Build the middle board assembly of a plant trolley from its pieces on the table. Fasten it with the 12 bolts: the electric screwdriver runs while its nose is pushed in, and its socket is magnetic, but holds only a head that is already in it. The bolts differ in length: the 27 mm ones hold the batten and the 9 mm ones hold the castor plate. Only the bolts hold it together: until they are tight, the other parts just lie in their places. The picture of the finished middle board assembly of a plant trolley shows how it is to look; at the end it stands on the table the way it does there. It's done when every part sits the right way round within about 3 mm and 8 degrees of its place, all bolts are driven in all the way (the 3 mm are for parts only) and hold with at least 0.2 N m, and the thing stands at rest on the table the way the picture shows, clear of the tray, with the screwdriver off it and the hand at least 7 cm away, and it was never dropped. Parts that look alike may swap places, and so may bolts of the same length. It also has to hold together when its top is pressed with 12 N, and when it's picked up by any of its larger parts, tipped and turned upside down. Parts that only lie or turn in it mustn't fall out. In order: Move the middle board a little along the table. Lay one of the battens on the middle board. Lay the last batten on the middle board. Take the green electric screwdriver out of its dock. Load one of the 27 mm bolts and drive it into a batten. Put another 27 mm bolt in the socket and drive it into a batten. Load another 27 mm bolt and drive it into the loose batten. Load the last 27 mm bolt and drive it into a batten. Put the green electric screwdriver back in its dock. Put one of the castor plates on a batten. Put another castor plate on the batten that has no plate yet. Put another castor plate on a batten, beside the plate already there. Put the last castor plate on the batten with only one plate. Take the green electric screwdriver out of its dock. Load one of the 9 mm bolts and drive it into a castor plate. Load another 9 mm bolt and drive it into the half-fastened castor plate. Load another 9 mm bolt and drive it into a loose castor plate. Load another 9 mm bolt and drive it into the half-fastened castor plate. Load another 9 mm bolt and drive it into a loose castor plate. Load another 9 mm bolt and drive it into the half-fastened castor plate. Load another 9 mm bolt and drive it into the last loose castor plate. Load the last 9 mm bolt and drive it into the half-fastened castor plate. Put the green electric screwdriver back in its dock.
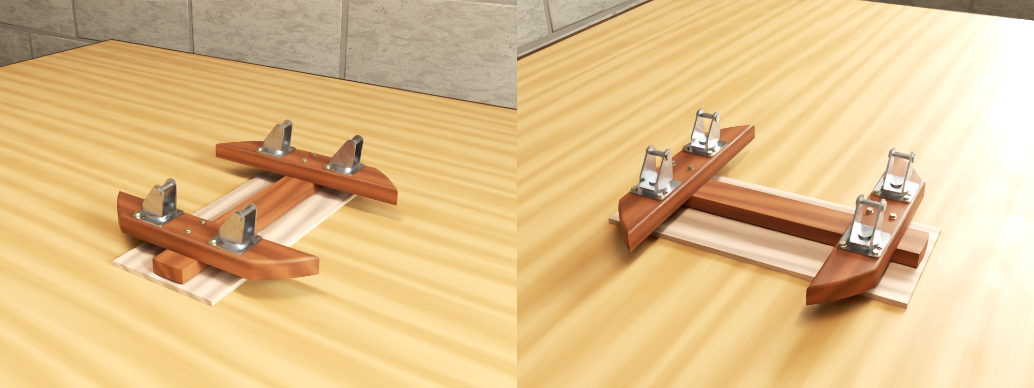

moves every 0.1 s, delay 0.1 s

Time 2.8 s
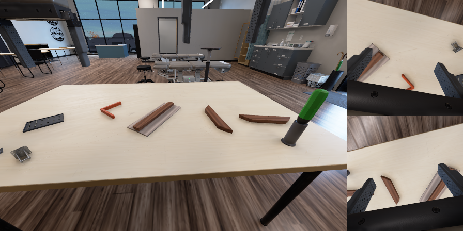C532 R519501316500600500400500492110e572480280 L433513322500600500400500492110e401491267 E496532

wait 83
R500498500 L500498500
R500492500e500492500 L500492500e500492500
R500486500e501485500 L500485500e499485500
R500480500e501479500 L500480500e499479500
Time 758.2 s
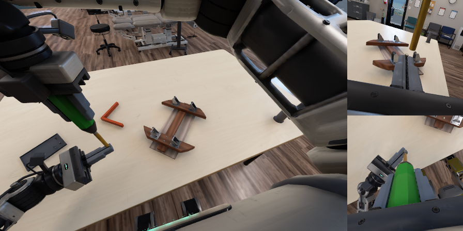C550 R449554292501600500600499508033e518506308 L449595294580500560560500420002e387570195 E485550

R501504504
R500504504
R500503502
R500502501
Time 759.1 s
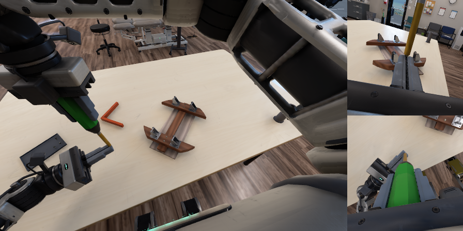C550 R449557293500600500600500508033e519508309 L449595294580500560560500420002e387570195 E485550

hold
R501500500
R501501501500505500500
R501502500500515500500
R500503500500522500500
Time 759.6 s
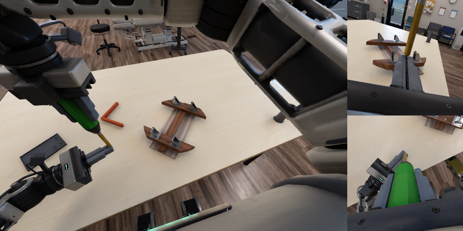C550 R449557293500600500600500505033e519508309 L450595294580500560560500420002e387570195 E485550

R500503500500526500500
R500502500500512500500
R500502500500484500500 L500497500
R500502500500465500500
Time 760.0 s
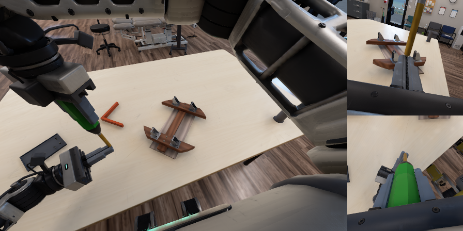C550 R449558293500600500598500480033e519507309 L449595294580501560560500420002e387570195 E485550

R500502500500458500500
R500502500500457500500
R500502500500457500500
R500502500500457500500
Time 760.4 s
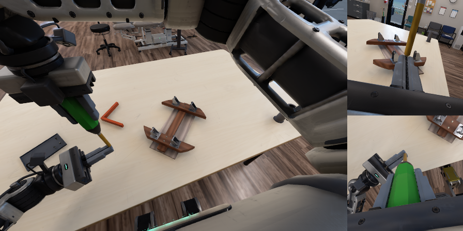C550 R449558293500600500592500539033e519510309 L449595294580501560560500420002e387570195 E485550

R500502500500457500500
R500502499500457500500
R500502499500456500500
R500502499500456500500
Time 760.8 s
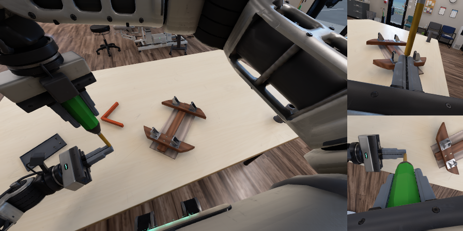C550 R449558293500600499558500581033e519511310 L449595294580501560560500420001e387570195 E485550

R500502499500457500500
R500501499500466500500
R500499499500483500500
R500499499
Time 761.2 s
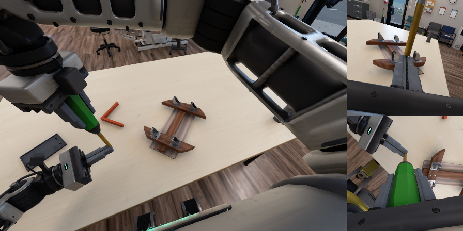C550 R449557293500600500501500600033e518513310 L449595294580501560560500420001e387570195 E485550

hold
R500500500
hold
hold
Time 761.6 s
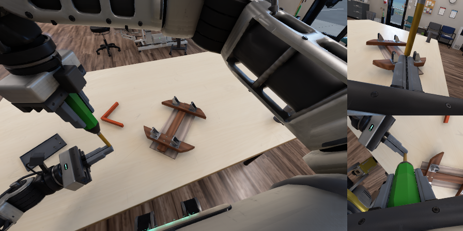C550 R449557293500600500500500600033e518513310 L449595294580500560560500420001e387570195 E485550

hold
hold
hold
hold
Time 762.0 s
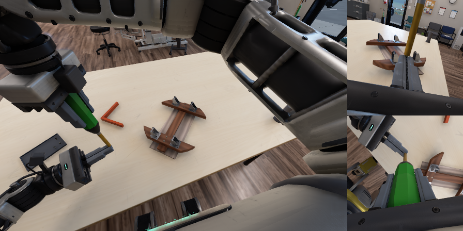C550 R449557293500600500500500600033e518513310 L449595294580500560560500420001e387570195 E485550

hold
hold
hold
hold
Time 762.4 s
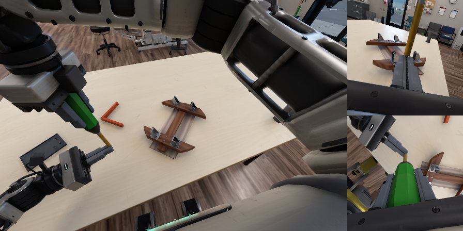C550 R449557293500600500500500600033e518513310 L449595294580500560560500420001e387570195 E485550

hold
hold
hold
hold
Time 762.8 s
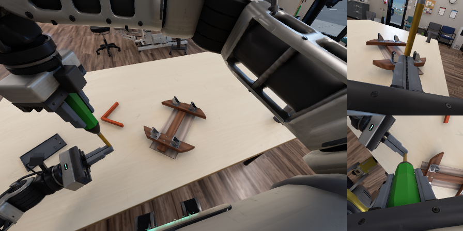C550 R449557293500600500500500600033e518513310 L449595294580500560560500420001e387570195 E485550

hold
hold
hold
hold
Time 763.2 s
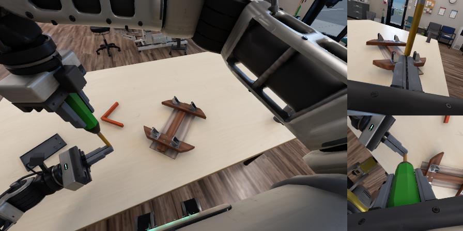C550 R449557293500600500500500600033e518513310 L449595294580500560560500420001e387570195 E485550

hold
hold
hold
hold
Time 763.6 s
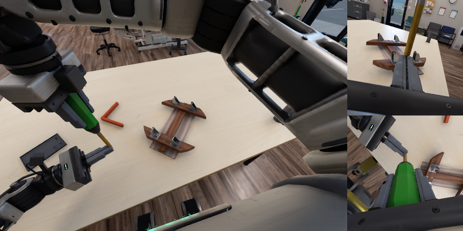C550 R449557293500600500500500600033e518513310 L449595294580500560560500420001e387570195 E485550

hold
R500499500500503500500
R501498500500508500500
R501497500500521500500
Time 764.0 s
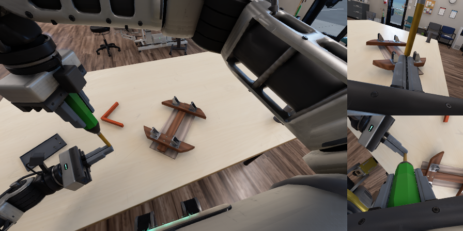C550 R449557293500600500505500600033e518513310 L449594294580500560560500420001e387570195 E485550

R501498500500537500500
R500499501500537500500
R500500501500521500500
R500500501500508500500
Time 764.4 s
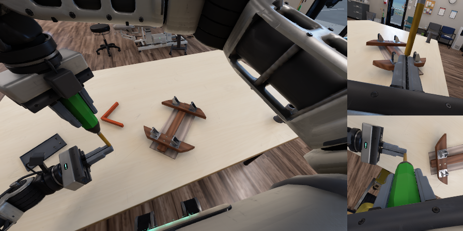C550 R449557293500600500548501588033e519511310 L449594294580500560560500420002e387570195 E485550

R500500499
hold
R501500500
R501501501
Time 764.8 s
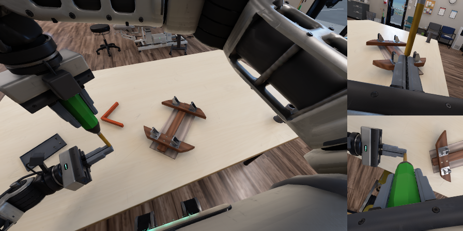C550 R449557293500600500549500587033e519511310 L449595294580500560560500420002e387570195 E485550

R500503501
R499503500501509499500
R500503499501526499500
R501502500501539500500
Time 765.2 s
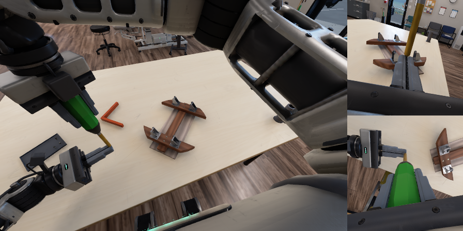C551 R449558293500600500564500577033e519511310 L449595294580501560560500420002e387570195 E485550

R501502500500545500500
R501502501500547500500
R500501500500548500500
R500501500501549500500
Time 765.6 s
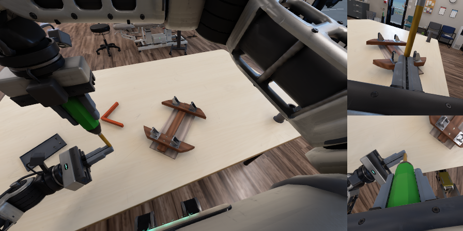C551 R449558293500600500598500520033e519508309 L449595294580501560560500420001e387570195 E485550

R500501500501550499500
R500500500500539500500
R500497500500519500500
R500497500
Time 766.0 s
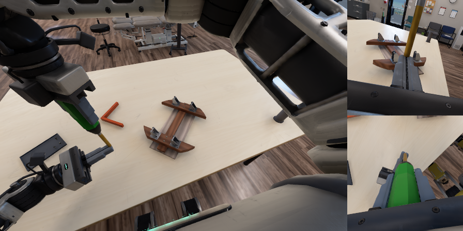C550 R449558293500600500594500467033e519506308 L449595294580500560560500420001e387570195 E485550

hold
hold
hold
hold
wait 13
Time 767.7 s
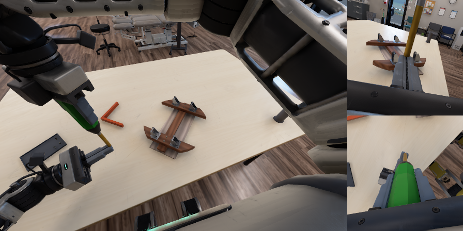C550 R449557293500600500594500467033e519506308 L449594294580500560560500420001e387570195 E485550

hold
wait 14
L500501500500500500514
L500501500500500500511
hold
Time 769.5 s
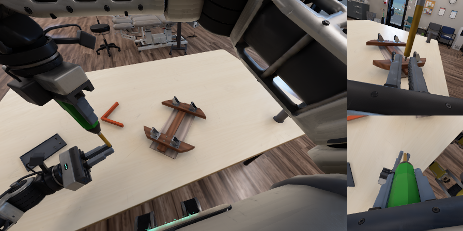C550 R449558293500600500594500467033e519506308 L449595294580500560560500420012e387570195 E485550

hold
R503499500 L499499499
R508500502 L496499496
R516501505 L491500495498500500500
R527503508 L486502496495500501500
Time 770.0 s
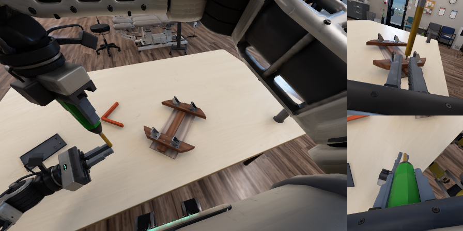C550 R450558294500600500594500467033e521506309 L449595293580500560560500420012e387570195 E485550

R536505511 L482505499489499501497
R543506514 L479507503483498501506
R547507515 L478508508477497501500
R549507515 L478510513473496502500
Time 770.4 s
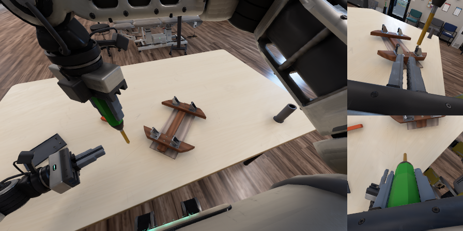C550 R467561299500600500594500466033e541507316 L440597293579513560561484423008e380558197 E485550

R549507516 L477511514470494503500
R549508516 L474511514470492503500
R548508515 L472511513471490503500
R546507514 L471511511471488503500
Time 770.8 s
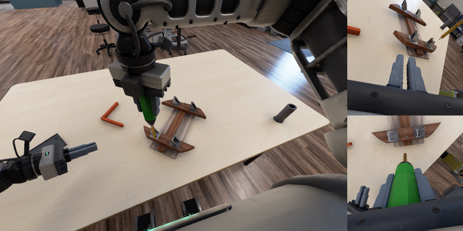C551 R489564306500600500594500467033e563511318 L429602299572541555569457442008e374548206 E485550

R541509513 L469511510471487503500
R533512510 L468511509472486504500
R522516507 L467511508473484505500
R512520503 L465510507474482506500
